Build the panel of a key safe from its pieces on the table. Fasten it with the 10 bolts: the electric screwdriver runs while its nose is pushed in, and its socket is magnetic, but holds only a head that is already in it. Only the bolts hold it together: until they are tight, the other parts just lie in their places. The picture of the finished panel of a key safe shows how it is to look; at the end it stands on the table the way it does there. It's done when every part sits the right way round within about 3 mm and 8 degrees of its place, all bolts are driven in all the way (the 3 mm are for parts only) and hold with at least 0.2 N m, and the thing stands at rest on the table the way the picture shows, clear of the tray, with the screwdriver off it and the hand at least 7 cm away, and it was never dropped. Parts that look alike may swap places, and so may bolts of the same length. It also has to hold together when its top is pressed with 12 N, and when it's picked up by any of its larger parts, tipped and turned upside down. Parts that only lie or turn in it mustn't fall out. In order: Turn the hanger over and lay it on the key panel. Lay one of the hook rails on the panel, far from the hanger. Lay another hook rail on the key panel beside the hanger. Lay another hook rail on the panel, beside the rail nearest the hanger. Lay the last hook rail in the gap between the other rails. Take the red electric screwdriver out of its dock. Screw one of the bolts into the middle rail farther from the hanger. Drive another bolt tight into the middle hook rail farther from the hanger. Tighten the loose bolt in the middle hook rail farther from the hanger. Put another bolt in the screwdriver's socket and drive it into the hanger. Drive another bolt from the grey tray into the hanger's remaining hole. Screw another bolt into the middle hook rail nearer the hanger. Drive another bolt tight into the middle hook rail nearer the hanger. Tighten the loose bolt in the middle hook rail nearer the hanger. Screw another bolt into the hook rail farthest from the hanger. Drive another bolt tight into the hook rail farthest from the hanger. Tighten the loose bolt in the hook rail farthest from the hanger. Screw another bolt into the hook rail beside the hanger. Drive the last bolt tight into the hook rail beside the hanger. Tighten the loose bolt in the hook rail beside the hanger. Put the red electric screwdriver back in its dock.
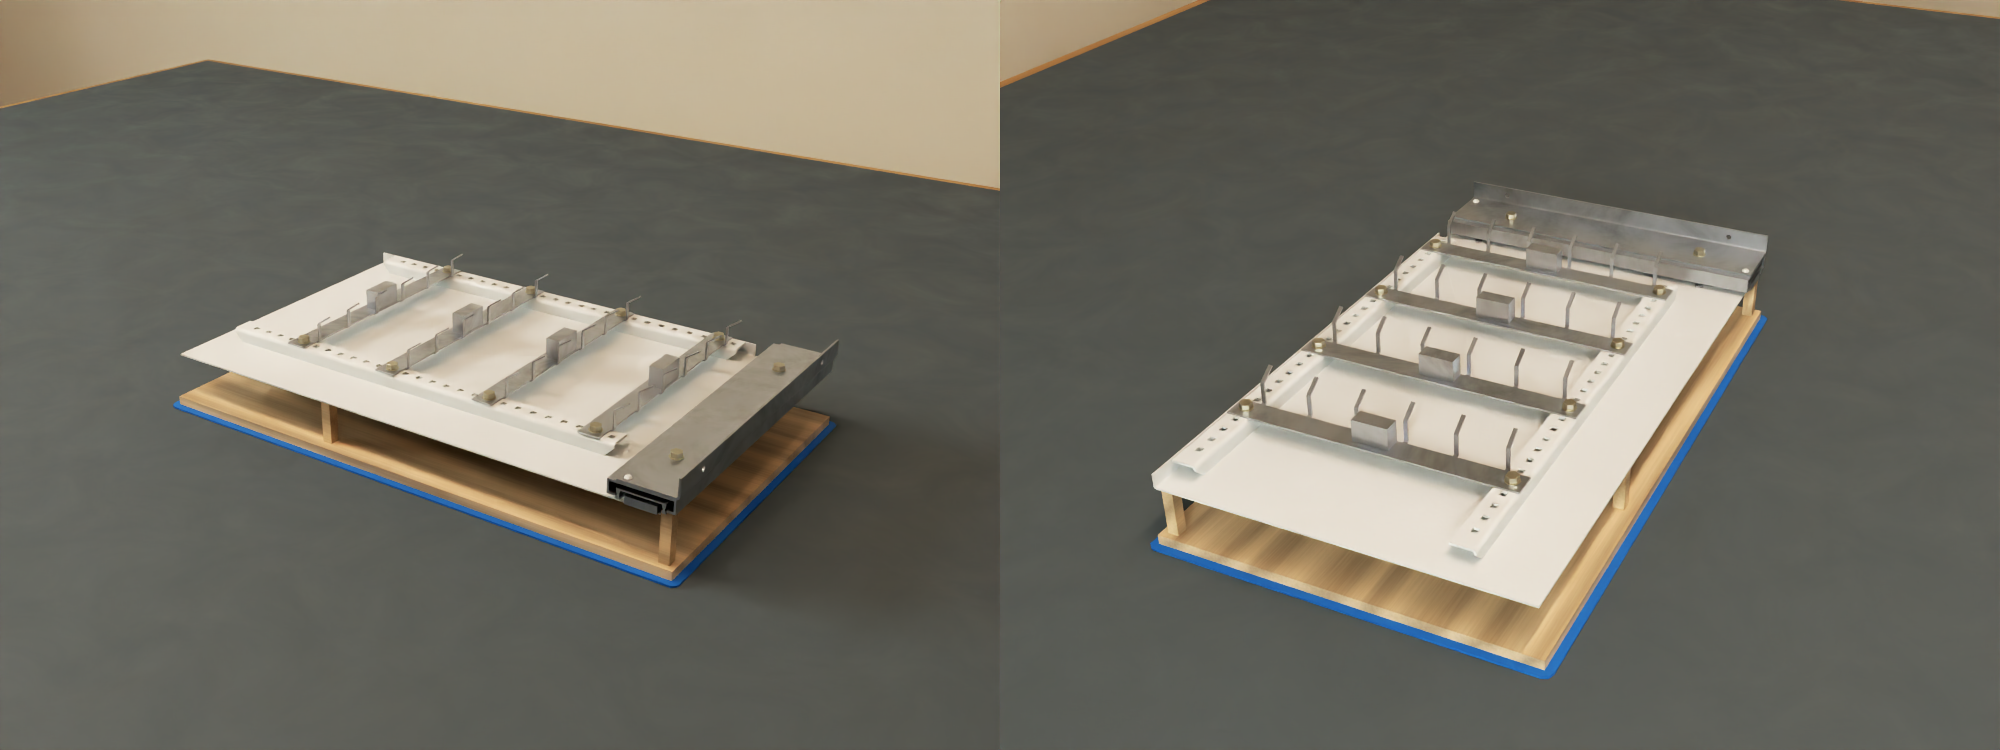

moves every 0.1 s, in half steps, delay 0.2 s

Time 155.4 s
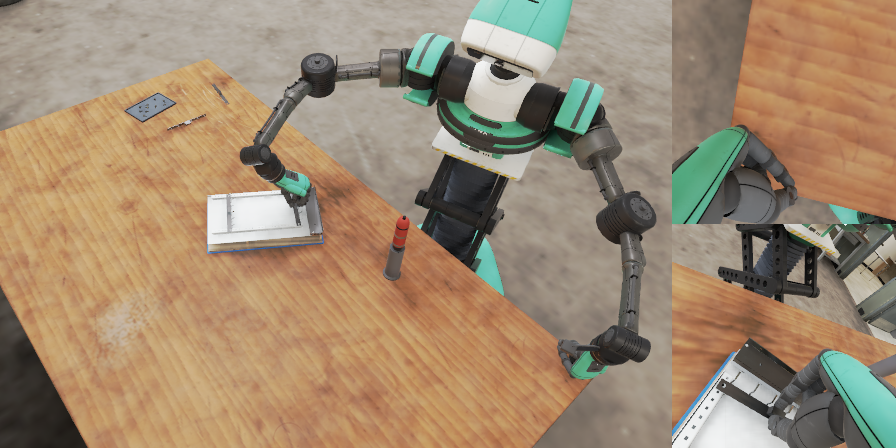C547 R486761511498600499599502516000t515536624i516554625m506544564r490542557l479541552e498699575 L647763404495556583497417556000t515459624i516447625m506456570r490459562l479460557e678708456

Ri501494498
hold
hold
hold
hold
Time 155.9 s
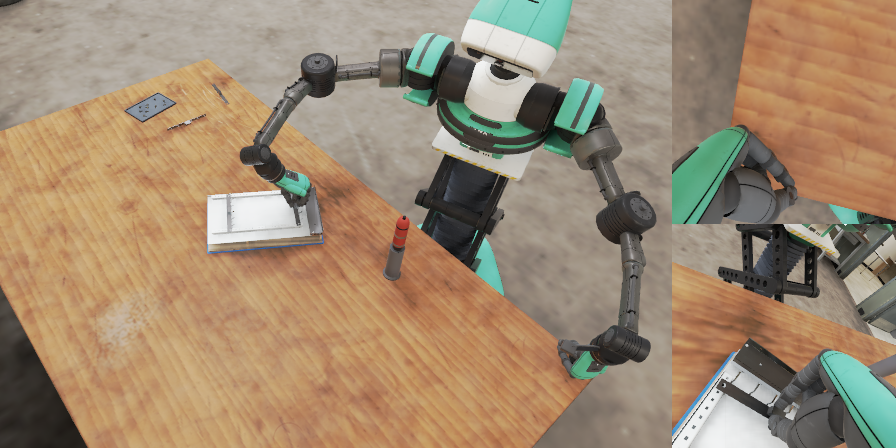C547 R486761511498600499599502515000t515536624i516554625m506544564r490542557l479541552e498699575 L647763404495556583497417556000t515459624i516447625m506456570r490459562l479460557e678708456

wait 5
R500500503
hold
R500502503
R500504503
R500504503
hold
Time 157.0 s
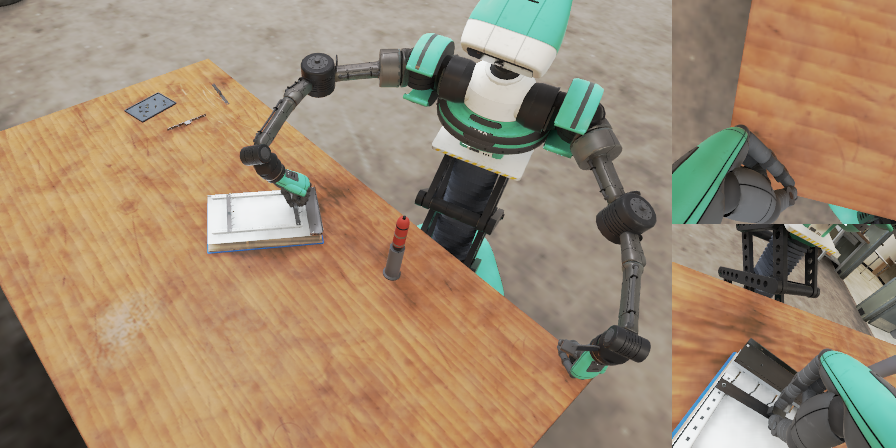C547 R486761511498600499599502516000t515536624i516554625m506544564r490542557l479541552e498699576 L647763404495556583497417556000t515459624i516447625m506456570r490459562l479460557e678708456

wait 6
Ri501495498
Rt500502499i500498499
Rt500499500i500501500
Ri500501500
Rt500498500i500502500
Rt500498500i499502500
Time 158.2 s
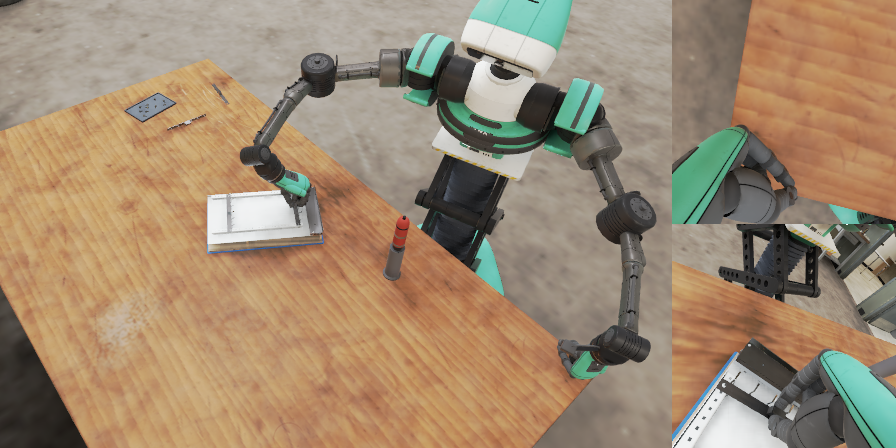C547 R486762511498600499599502515000t515535624i516555625m506544564r490542557l479541552e498699576 L647763404495556583497417556000t515459624i516447625m506456570r490459562l479460557e678708456

Rt500495500i499505500m500500501r500500501
Rt500495500i499507500m500500502r500500502l500500503
Rt500497500m500497505r501497504l500499503
Rm500499507r500499506
Ri500502500m500500504l500500502
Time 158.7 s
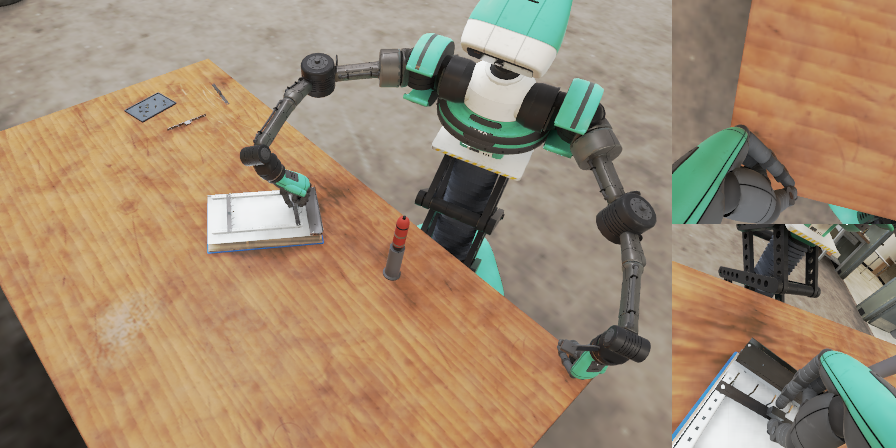C547 R486762511498600499599502515007t515530624i516560625m506544565r490542558l479541553e498699576 L647763404495556583497417556000t515459624i516447625m506456570r490459562l479460557e678708456

R500496500m500501504l500500502
R500492500r500500502
R500480500r500500502l500500502
R500470500m500500502
R500462500r500500501
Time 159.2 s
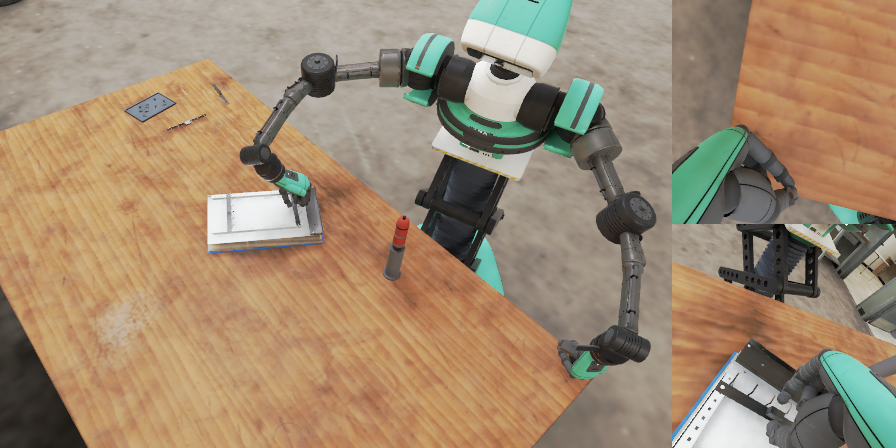C547 R486761511498600499599502515009t515529624i516564625m506543572r490541564l478540557e498699576 L647763404495556583497417556000t515459624i516447625m506456570r490459562l479460557e678708456

R500462500l501499501
R500472500
hold
Rl500499501
hold
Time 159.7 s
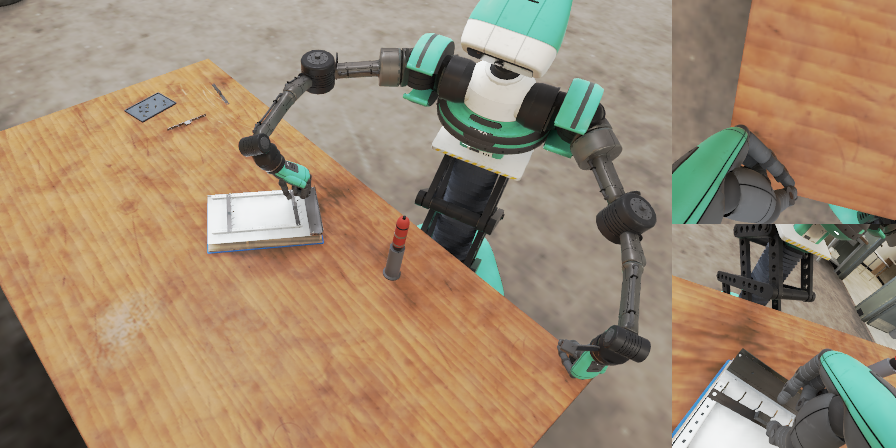C547 R486753511498600499599502515009t515529624i516564625m506543574r490540566l479540559e498697577 L647763404495556583497417556000t515459624i516447625m506456570r490459562l479460557e678708456

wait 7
R500500500
R500510500503500500500
R497522500
R497530500
R497530500
